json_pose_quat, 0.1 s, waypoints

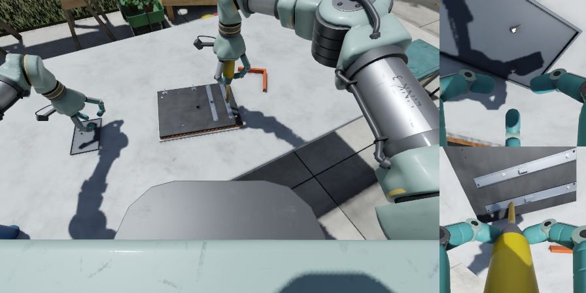R 628 -27 920, 0 -2 -100, 83 -55 1, 28, tips 0 -23 131, 18 10 132, -19 10 132. L 546 469 794, 10 -14 -99, 34 94 -9, 43, tips 0 30 132, 26 -15 133, -26 -15 132. Base. Head 0 59. Camera 96 3 1353, 52 0 -86, 0 -100 0
{"right": {"position": [0.628, -0.027, 0.920], "rotation": [0.009, 0.882, 0.472, -0.002], "gripper": 0.028, "thumb": [0.000, -0.023, 0.131], "index": [0.018, 0.010, 0.132], "middle": [-0.019, 0.010, 0.132]}, "left": {"position": [0.546, 0.469, 0.794], "rotation": [0.063, 0.167, 0.982, -0.058], "gripper": 0.043, "thumb": [0.000, 0.030, 0.132], "index": [0.026, -0.015, 0.133], "middle": [-0.026, -0.015, 0.132]}, "base": [0.000, 0.000, 0.000], "head": [0.001, 1.021]}

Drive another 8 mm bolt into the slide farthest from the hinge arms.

{"right": {"position": [0.628, -0.028, 0.922], "rotation": [0.009, 0.882, 0.472, -0.005], "gripper": 0.013, "thumb": [-0.001, -0.003, 0.117], "index": [-0.003, -0.002, 0.115], "middle": [0.007, -0.008, 0.107]}, "left": {"rotation": [0.067, 0.170, 0.982, -0.057], "thumb": [0.000, 0.029, 0.133], "index": [0.025, -0.014, 0.133], "middle": [-0.025, -0.014, 0.132]}, "head": [0.015, 1.021]}
